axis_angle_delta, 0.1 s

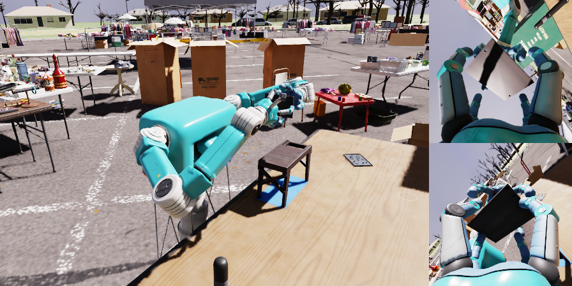R 420 -15 449, 0 100 -1, -1 -1 -100, 80, tips 0 -47 123, 48 0 124, 0 47 123, -52 0 124. L 420 12 448, -5 -100 0, 0 0 -100, 115, tips 0 65 124, 64 0 123, 0 -64 123, -64 0 123. Base. Camera 825 -938 722, -55 75 -38, 81 58 -2

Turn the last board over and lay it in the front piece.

right position: 0.0 0.0 0.0; thumb: 0.0 0.0 0.0; index: -3.8 0.0 -1.1; middle: 0.0 0.0 0.0; ring: 4.2 0.0 -1.2
left position: 0.0 0.0 0.0; gripper: 9.5; thumb: 0.0 -0.9 0.0; index: -1.2 0.0 0.0; middle: 0.0 1.2 0.0; ring: 1.2 0.0 0.0
base: 0.0 0.0 0.0
